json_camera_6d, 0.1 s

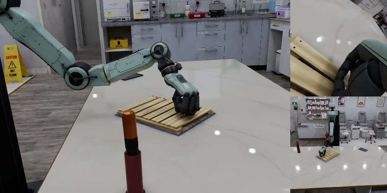R 151 74 1091, -3 98 21, 67 17 -72, 0, tips 22 49 128, 25 63 131, 8 53 80, -13 50 71. Base. Camera 445, -5 -95 -32
{"arm": {"position": [0.151, 0.074, 1.091], "rotation": [0.744, -0.116, 0.658, 0.667, 0.175, -0.724], "gripper": 0.000, "thumb": [0.022, 0.049, 0.128], "index": [0.025, 0.063, 0.131], "middle": [0.008, 0.053, 0.080], "ring": [-0.013, 0.050, 0.071]}, "base": [0.000, 0.000, 0.000]}

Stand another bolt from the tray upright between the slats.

{"arm": {"position": [0.151, 0.074, 1.091], "rotation": [0.744, -0.116, 0.658, 0.667, 0.175, -0.724], "gripper": 0.000, "thumb": [0.022, 0.050, 0.128], "index": [0.025, 0.062, 0.130], "middle": [0.008, 0.053, 0.080], "ring": [-0.013, 0.050, 0.071]}, "base": [0.000, 0.000, 0.000]}
